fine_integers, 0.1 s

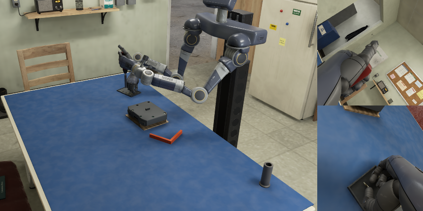R 426 -360 768, -1 0 -100, 74 67 -1, 2, tips 18 34 106, 18 60 108, 7 43 74, -10 40 66, -21 39 60. L 562 -205 1123, -38 -89 26, -92 34 -19, 0, tips 69 -94 79, 21 -47 90, 5 -36 80, -11 -30 67, -28 -39 73. Base. Camera 1361 1496 1728, -46 -76 -45, -86 51 2
42642,-36007,76775,-12719,-28661,79,249,1768,3413,10644,1808,5983,10793,655,4342,7449,-977,4016,6615,-2105,3918,5959,56160,-20537,112252,6568,-12430,11543,0,6858,-9377,7898,2148,-4688,8993,517,-3596,8000,-1095,-3037,6665,-2751,-3924,7278,0,0,0

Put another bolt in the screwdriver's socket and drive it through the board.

42653,-36023,76445,-12723,-28647,74,225,1760,3422,10642,1776,5943,10772,651,4343,7459,-980,4018,6644,-2096,3941,5900,56139,-20558,112306,6590,-12484,11527,20,6482,-9519,7961,2150,-4504,8507,519,-3698,7370,-1119,-3163,6194,-2754,-3939,7038,-17,17,2
